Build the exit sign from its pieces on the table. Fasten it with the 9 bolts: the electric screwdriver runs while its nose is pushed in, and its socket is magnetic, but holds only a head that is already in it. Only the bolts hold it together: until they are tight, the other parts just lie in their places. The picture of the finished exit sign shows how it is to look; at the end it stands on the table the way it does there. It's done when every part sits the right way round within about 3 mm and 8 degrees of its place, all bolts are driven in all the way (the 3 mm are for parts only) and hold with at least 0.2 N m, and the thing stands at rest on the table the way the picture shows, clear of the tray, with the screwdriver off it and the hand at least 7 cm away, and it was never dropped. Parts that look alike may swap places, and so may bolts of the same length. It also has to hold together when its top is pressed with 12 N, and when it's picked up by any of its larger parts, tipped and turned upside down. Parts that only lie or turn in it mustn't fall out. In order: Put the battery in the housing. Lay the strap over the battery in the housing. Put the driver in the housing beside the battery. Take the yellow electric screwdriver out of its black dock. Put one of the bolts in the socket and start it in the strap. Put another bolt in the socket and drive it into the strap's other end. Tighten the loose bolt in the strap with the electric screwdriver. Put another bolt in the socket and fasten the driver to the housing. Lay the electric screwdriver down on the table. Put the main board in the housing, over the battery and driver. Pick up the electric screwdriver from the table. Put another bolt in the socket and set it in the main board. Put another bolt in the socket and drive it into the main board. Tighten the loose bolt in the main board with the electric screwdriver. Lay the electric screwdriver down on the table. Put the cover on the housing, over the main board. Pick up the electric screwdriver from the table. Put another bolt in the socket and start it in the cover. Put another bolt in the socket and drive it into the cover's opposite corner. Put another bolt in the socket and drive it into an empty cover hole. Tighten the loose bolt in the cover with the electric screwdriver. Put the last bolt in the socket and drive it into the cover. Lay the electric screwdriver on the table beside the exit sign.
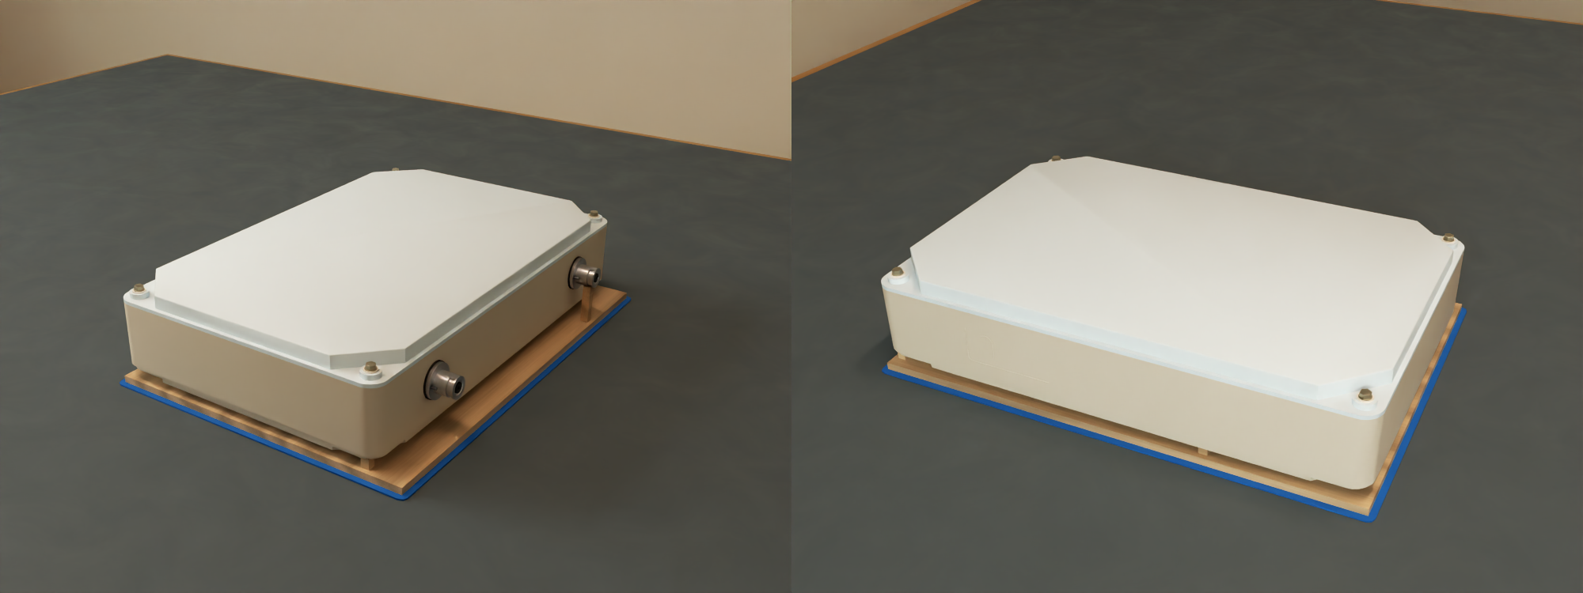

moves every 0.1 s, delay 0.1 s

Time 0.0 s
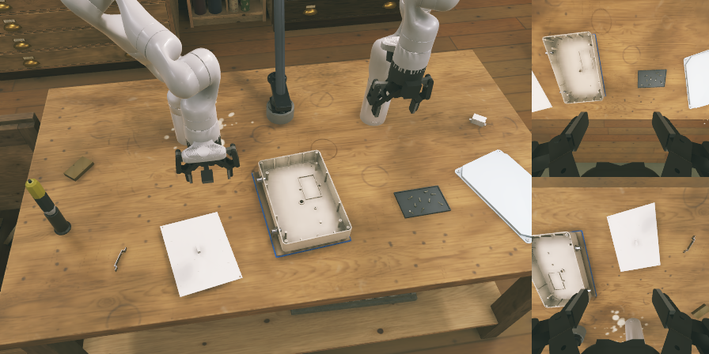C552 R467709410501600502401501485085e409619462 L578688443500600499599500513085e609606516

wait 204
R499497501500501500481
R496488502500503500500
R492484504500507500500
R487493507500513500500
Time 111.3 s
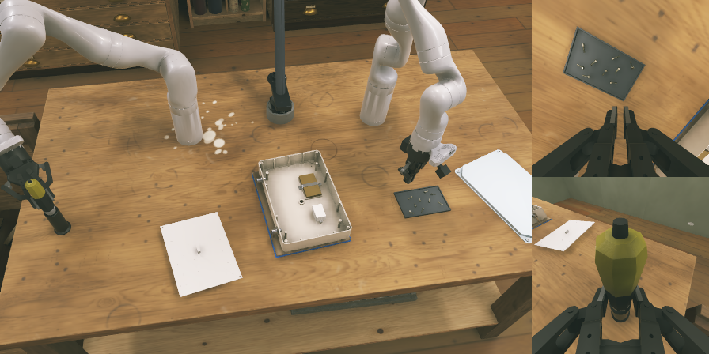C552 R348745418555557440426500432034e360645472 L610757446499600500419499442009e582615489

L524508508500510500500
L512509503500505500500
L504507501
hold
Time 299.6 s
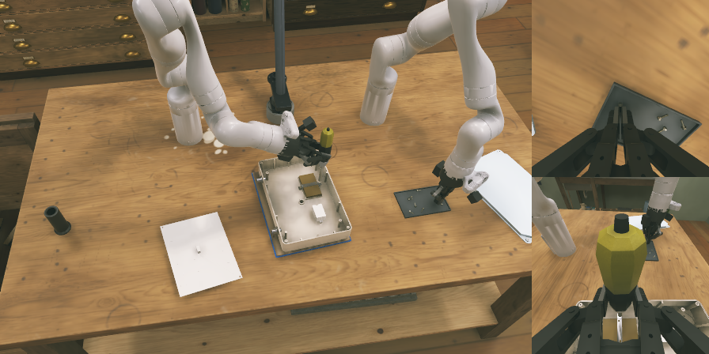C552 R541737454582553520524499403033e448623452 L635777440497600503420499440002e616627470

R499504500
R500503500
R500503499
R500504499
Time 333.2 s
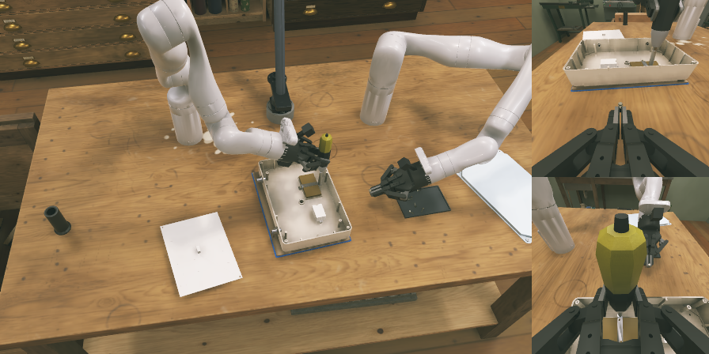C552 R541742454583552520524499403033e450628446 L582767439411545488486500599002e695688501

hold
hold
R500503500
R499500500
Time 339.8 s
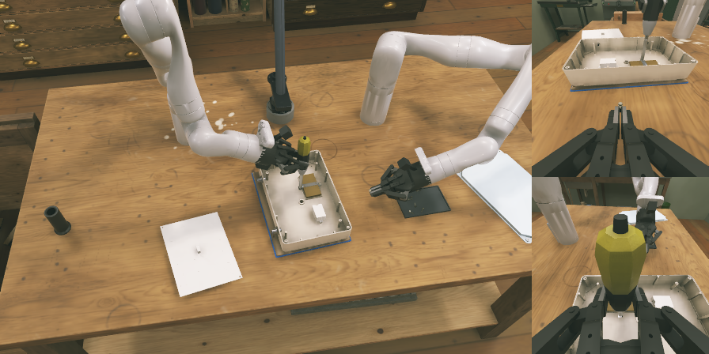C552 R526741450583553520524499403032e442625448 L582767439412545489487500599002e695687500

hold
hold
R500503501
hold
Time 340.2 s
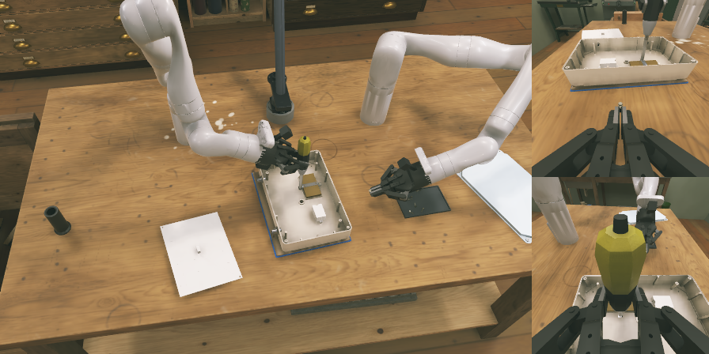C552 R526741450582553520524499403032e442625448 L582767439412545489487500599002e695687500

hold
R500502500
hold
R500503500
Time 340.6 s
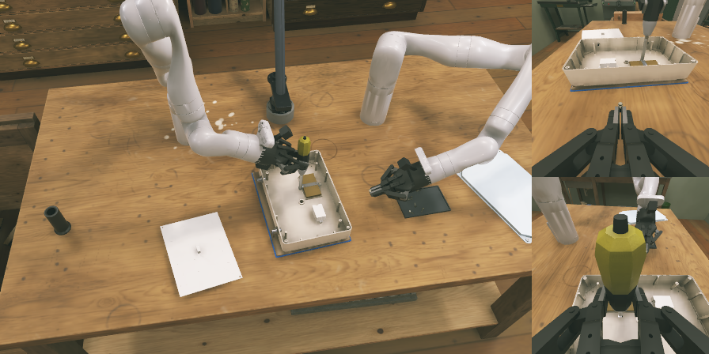C552 R526742450583553520524498403032e442625448 L582767439412545489487500599002e695687500

hold
hold
hold
hold
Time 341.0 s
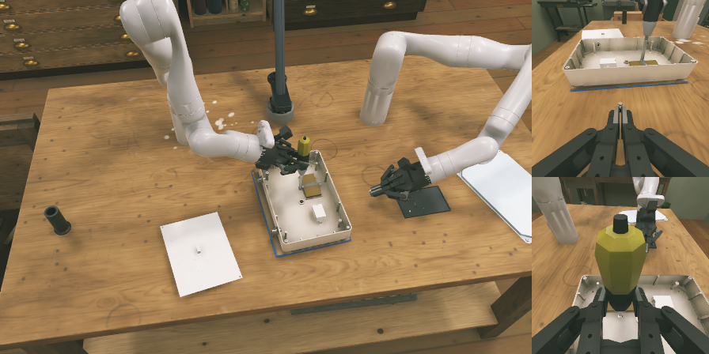C552 R526742450583553520524498403032e442625448 L582767439412545489487500599002e695687500

hold
hold
R500503500
hold
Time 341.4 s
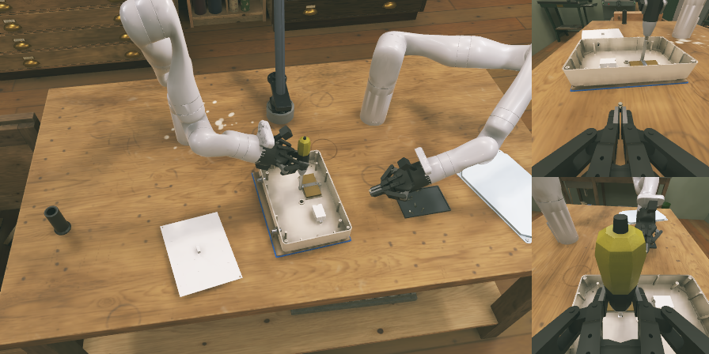C552 R526742450583553520524498403032e442625448 L582767439412545489487500599002e695687500

hold
hold
hold
hold
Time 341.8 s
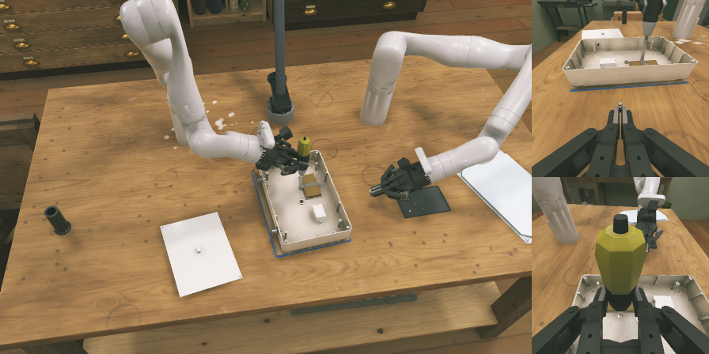C552 R526742450582553521525499403032e442625447 L582767439412545489487500599002e695687500

R500503501
hold
hold
hold
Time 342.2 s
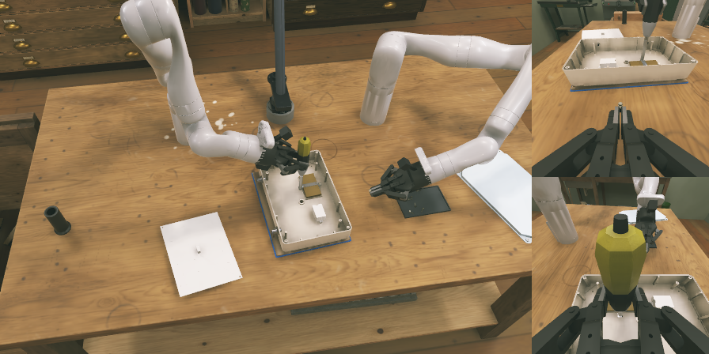C552 R526742450583553520524498403032e442625447 L582767439412545489487500599002e695687500

hold
R500503500
hold
hold
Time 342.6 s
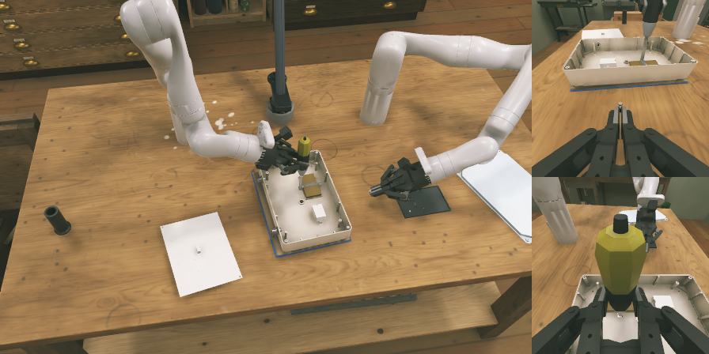C552 R526742450582553520524498403032e442625447 L582767439412545489487500599002e695687500

hold
R500504500
hold
hold
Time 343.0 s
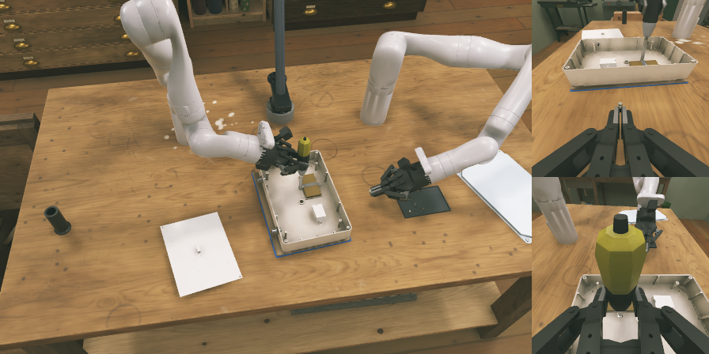C552 R526742450583553520524498403032e442625447 L582767439412545489487500599002e695687500

hold
R500501501
R500497501
R501494501
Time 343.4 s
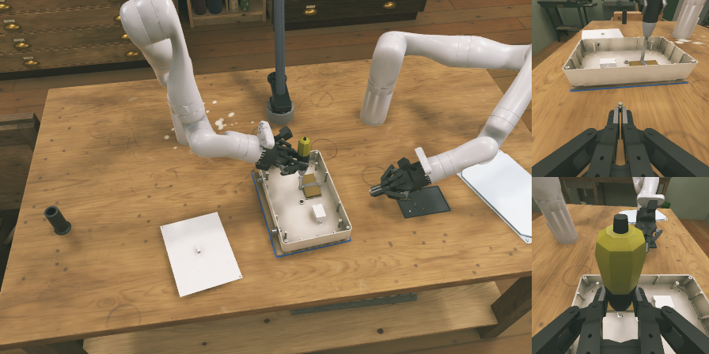C552 R526742450583553520524498403032e442625447 L582767439412545489487500599002e695687500

R501493501
R501479500e501485522
R502459500
R508455497500500499500
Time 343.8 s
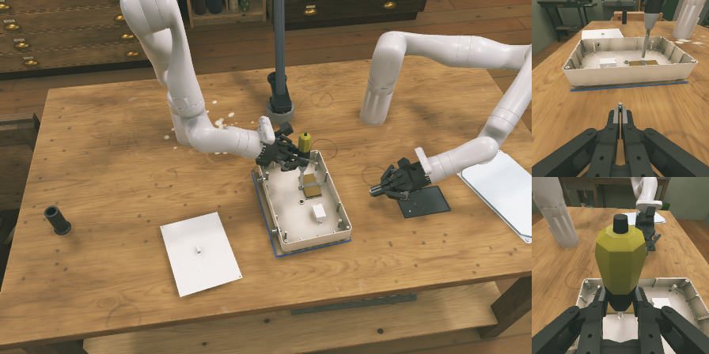C552 R526736450583553520524499403032e442622452 L582767439412545489487500599002e695687500

R519462495501500497500
R532476491501499494500
R543492488501499491500
R549503486502500490500
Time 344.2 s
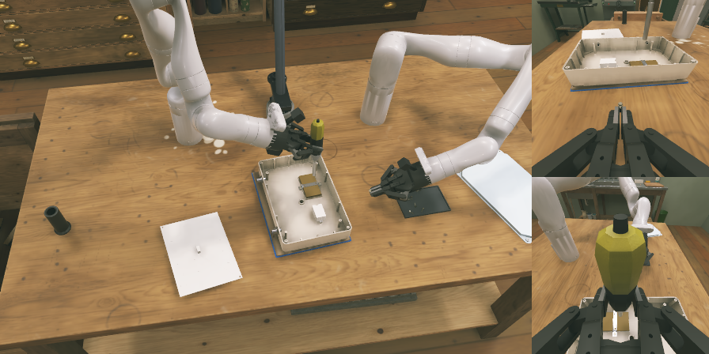C552 R536723447585549521524498403032e443615463 L582767439412545489487500599002e695687500

R552507484502501490500
R550506484501501490500
R546505488501501491500
R537505491500501493500
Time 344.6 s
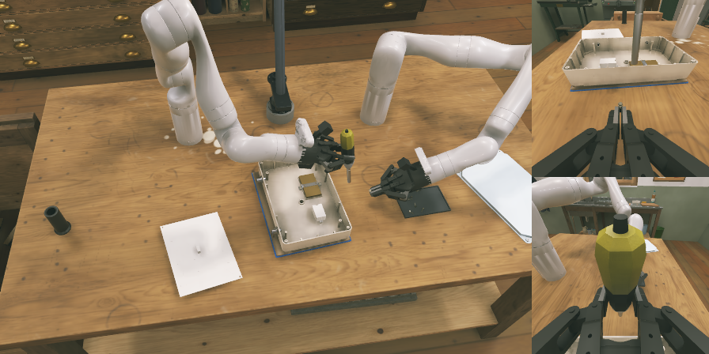C552 R558726441591536522524498403032e452627446 L582767439412545489487500599002e695687500

R525507494500501496500
R514508495500501498500
R506507496
R503505498500500499500
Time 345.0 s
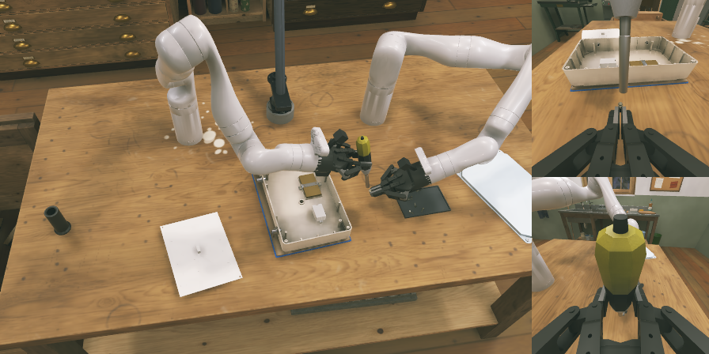C552 R567729439593531521523497403032e459636439 L582767439412545489487500599002e695687500

hold
R500501499
L500499500
hold
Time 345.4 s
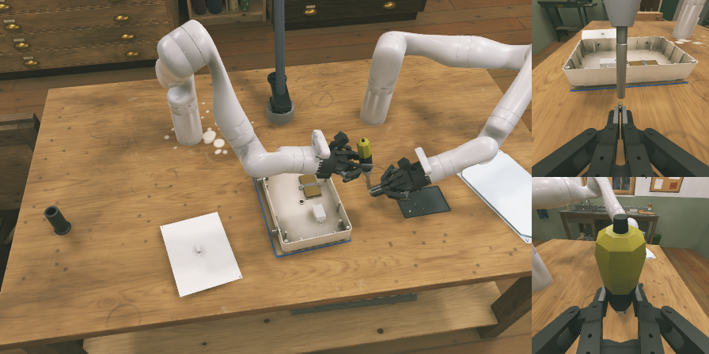C552 R568730438593530521523497403032e460637438 L582767439412545489487500599002e695687500

hold
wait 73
R501501501
R503503501
R504505501
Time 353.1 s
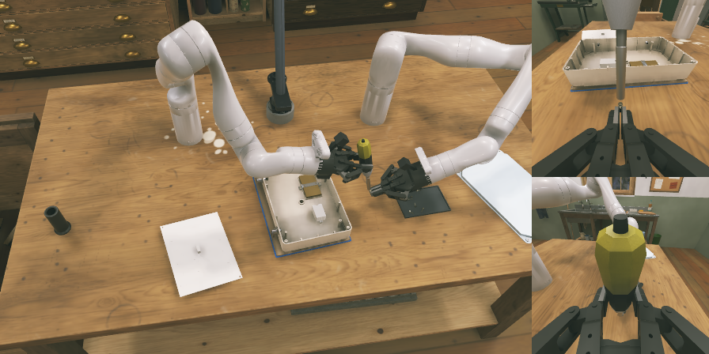C552 R568730438593530521523497403032e460638438 L582767439412545489487500599002e695686500

R502505499
R501503500
R501501500
hold
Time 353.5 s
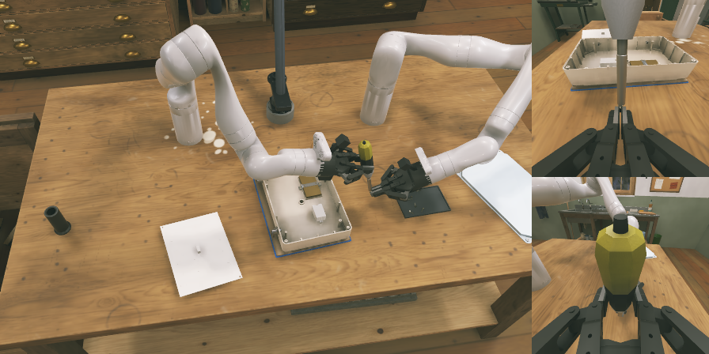C552 R569732438593530521523497403032e461639436 L582767439412546488487500599002e695686500

R498501500
R499500499
R501500499
R501499499
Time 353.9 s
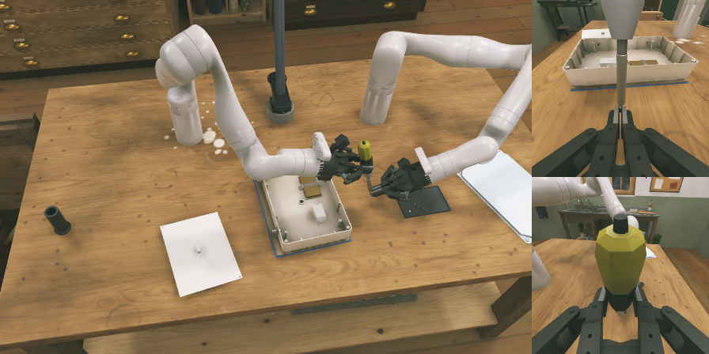C552 R569732438593530521523497403032e461639436 L582767439412546488487500599002e695686500

R498500500
R499500499
R501500499
hold
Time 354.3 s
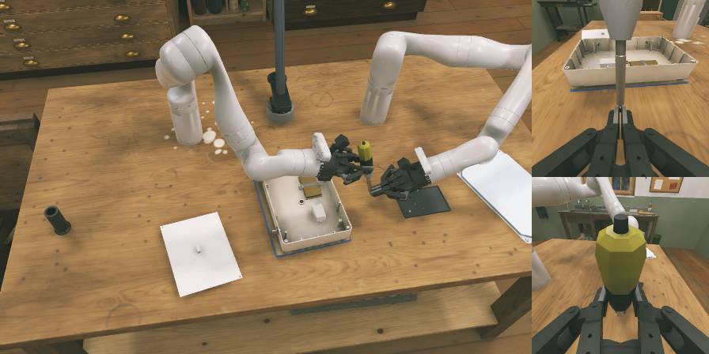C552 R569732438593530521523497403032e461640436 L582767439412546489487500599002e695686500

R498500500 L500500500500500501500
R498500499
R501500498
hold
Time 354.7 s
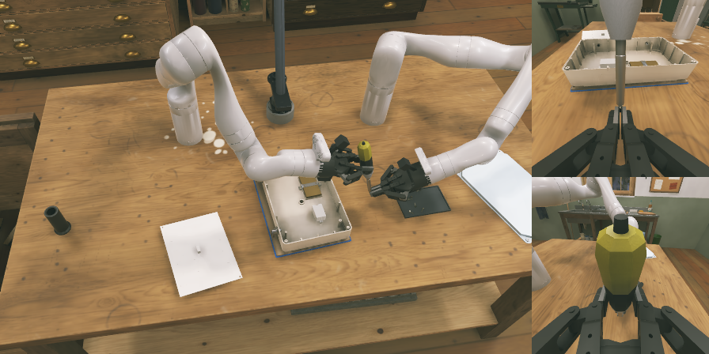C552 R569732438593530521523497403032e461640436 L582767439411545488487500599002e695687500

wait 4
L500499501
hold
hold
hold
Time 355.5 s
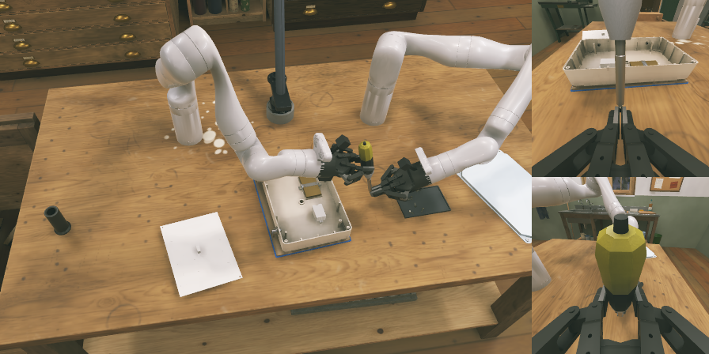C552 R569732438593530522524497403032e461640436 L582767439411545488487500599002e695687501

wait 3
R501500500
hold
hold
R498500500
hold
R500500500
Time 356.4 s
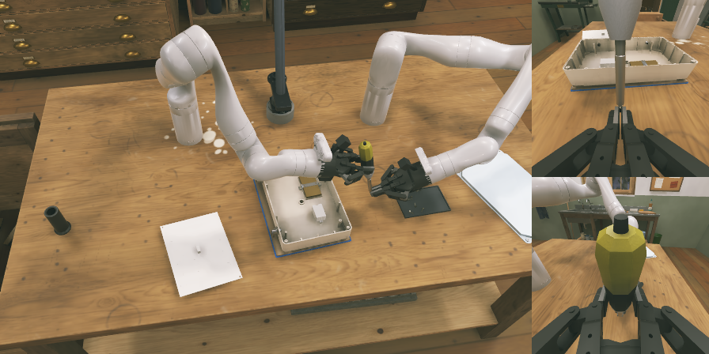C552 R569732438593530522524497403032e461640436 L582767439411545488487500599002e695687501

hold
R499500500
R499501500
R501501500
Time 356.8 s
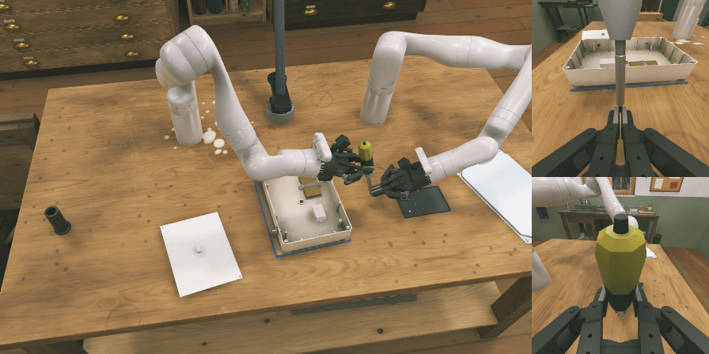C552 R569732438593530522524497403032e461640436 L582767439411545488487500599002e695687501

hold
R500500501
R498500501
R499500500
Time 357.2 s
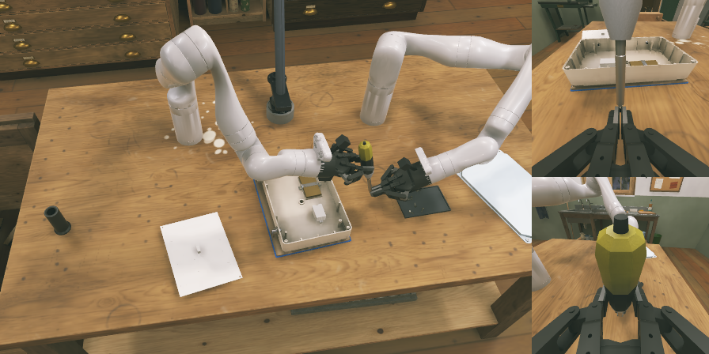C552 R569732438593530521523497403032e461640436 L582767439411545488487500599002e695687501

R501500500
hold
hold
hold
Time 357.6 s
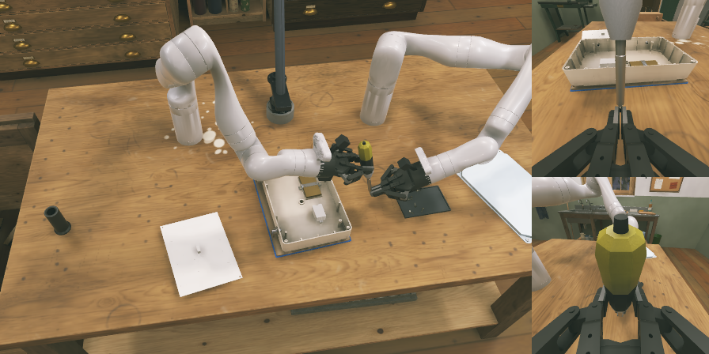C552 R569732438593530521523497403032e461640436 L582767439411545488487500599002e695687501

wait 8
R500501500
R501503499
R502506499
R502506499
R502505500
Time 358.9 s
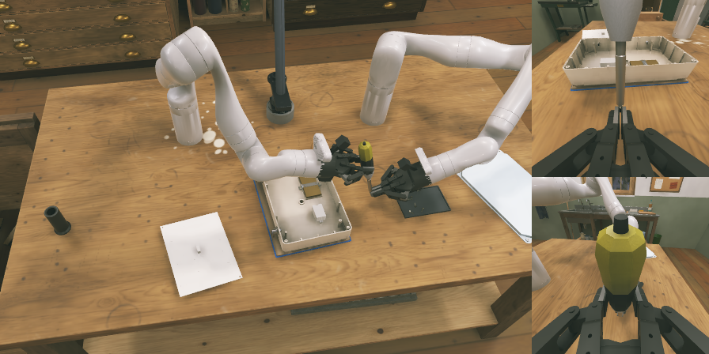C552 R569733438593530521524497403032e461640436 L582767439412545488487500599002e695687500

hold
hold
R500499500
R500498501
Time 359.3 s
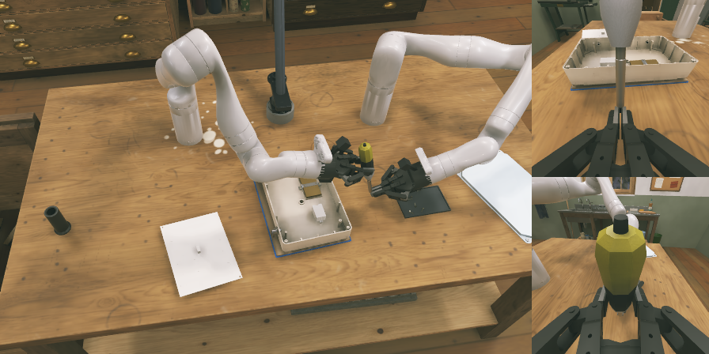C552 R570734438593530521524497403032e462641435 L582767439412545488487500599002e695687500

hold
R501499500
hold
hold
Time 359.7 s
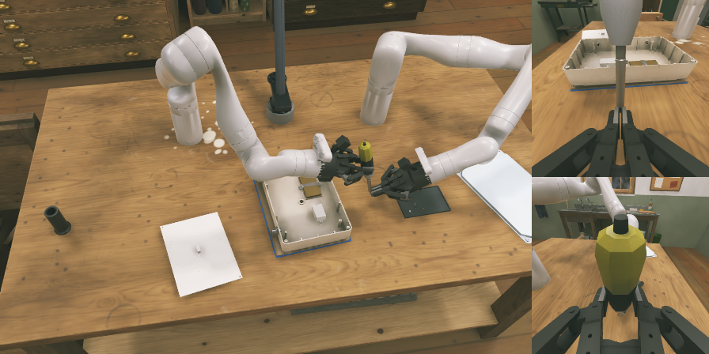C552 R569733438593530521523497403032e462640436 L582767439412545488487500599002e695687501

hold
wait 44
L499500500500500500514
L499500500500500500507
hold
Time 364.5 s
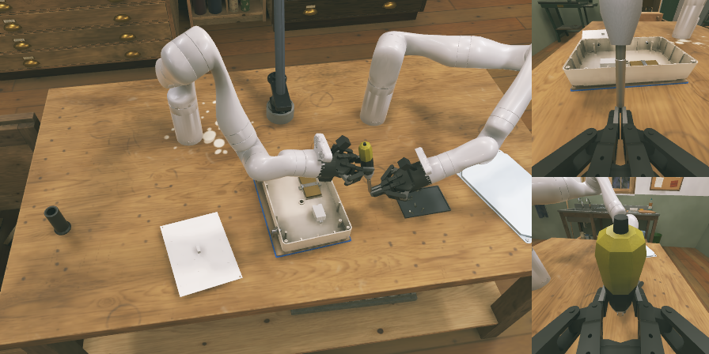C552 R569733438593531521523497403032e462640436 L582767439412545488487500599002e695687501

hold
R499495500 L504499500500500499509
R496489500 L512496501500502498500
R488483498500500502500 L517494502500505495500
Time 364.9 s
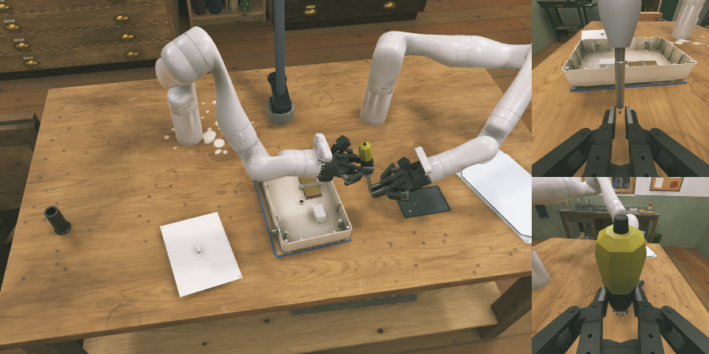C552 R569732438593530521523497403032e462640436 L583766439412546489488500599014e695686500

R474483494499500505500 L516496502501509492500
R461485490498500508500 L512498502501513489500
R455489490499500510500 L511500502500515487500
R454492492499499511500 L509501501499515487500
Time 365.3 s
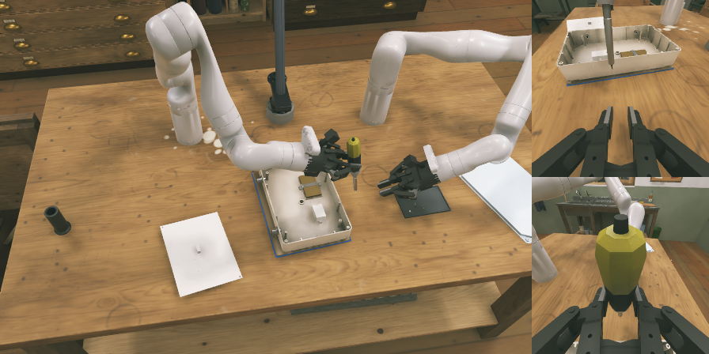C552 R557726435590539520523497403032e454630443 L589765441417556501502500600022e690675497

R455499493498499511500 L508502501499515487500
R461506493498500510500 L508502501499515487500
R474516495499500506500 L508501501498515487500
R486521497500500503500 L509501500497515487500
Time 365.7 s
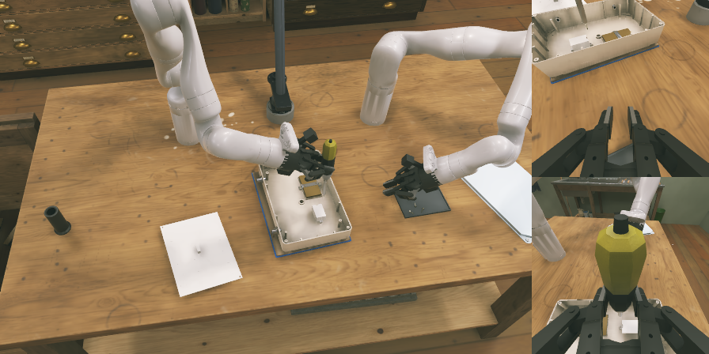C552 R540726433583552519524499403032e447621454 L592765441431571516523500597022e680663487

R494519499 L509501499496514487500
R498512499 L509501499496514488500
R500507499 L509501500495515488500
R500505499 L510501500494515488500
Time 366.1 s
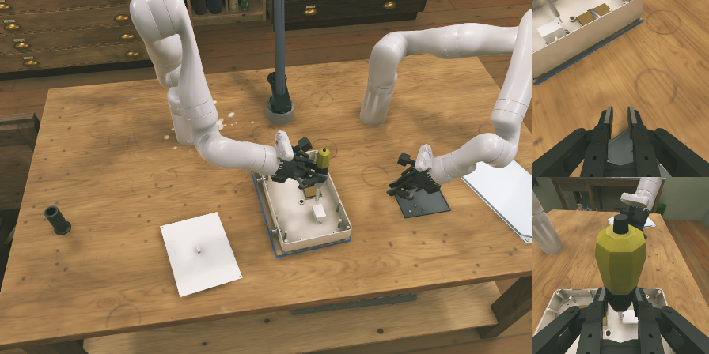C552 R537734432582553520524499403032e447624449 L596766441449583524543500590022e669654480

R500503499 L509500500494514489500
R499502499 L509500500493514489500
L508500500493514490500
L507500500492514490500
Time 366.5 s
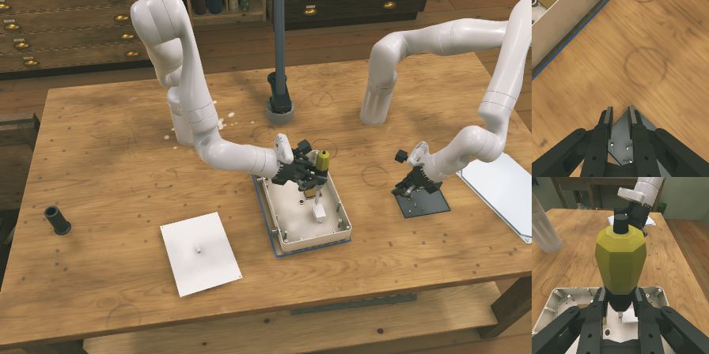C552 R537735432582553520524499403032e447625448 L600766441468592524561500579022e660646477

L508500499491514490500
R500499500 L507499499491515491500
L509499500491514491500
L508499500490514492500
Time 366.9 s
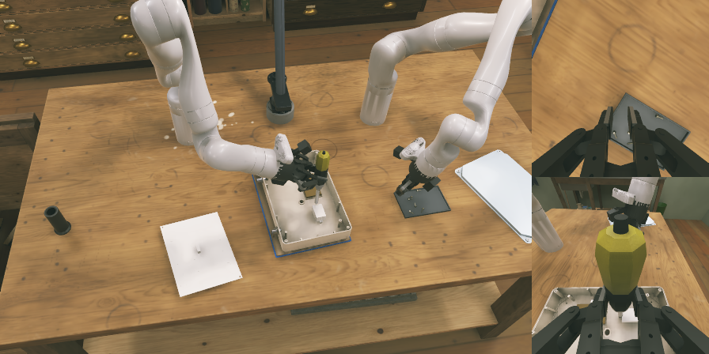C552 R537735432582553520524499403032e447625448 L603766441485597517577500564022e652639477

L509500500489514493500
L509500499489514493500
L508500499489514493500
L507499499488514494500
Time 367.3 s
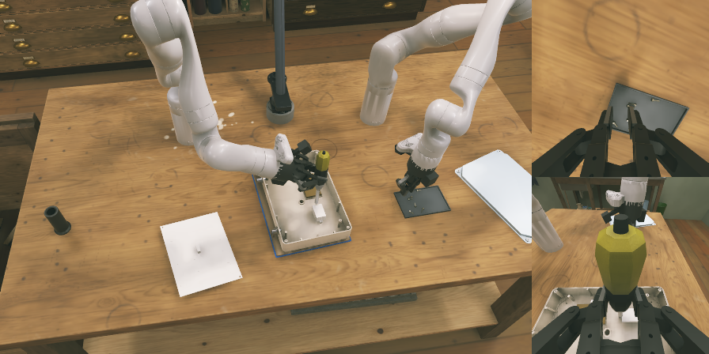C552 R537735432582553520524499403032e447625448 L607767441498600503588500547022e646631481

L508500499488514495500
L508500498488514496500
L507500499489513497500
L506501499489512497500e479485510
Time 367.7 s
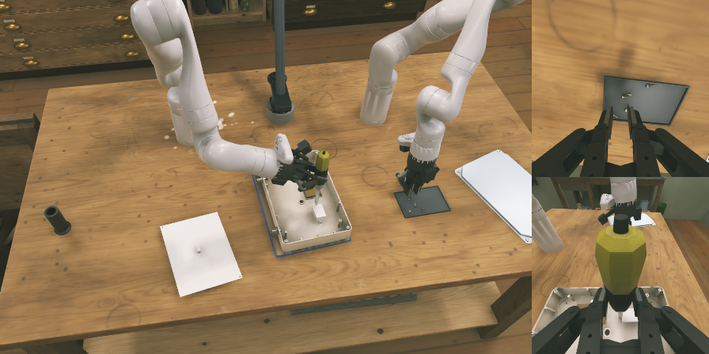C552 R537735432582553520524499403032e447625448 L610767440504599486596500527022e640625487

L505507500492508498500e476489500
L502511500495505499500e476494492
L501507500
hold
